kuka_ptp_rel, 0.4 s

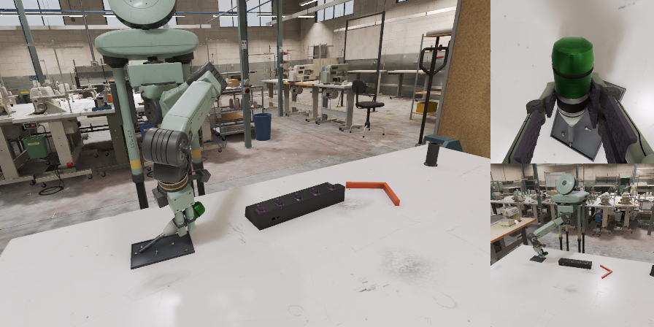R joints -22 110 120 68 49 94 -135, 759 -54 62, -40 9 -91, 90 20 -38, 37. Torso joints 614. Base. Camera 1391 -131 429, -87 36 -34, 40 92 -6

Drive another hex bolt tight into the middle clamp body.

PTP_REL {A1 0.69, A2 -0.23, A3 -0.01, A4 -0.44, A5 -0.06, A6 0.06, A7 -0.36}
GRIP(20.3)
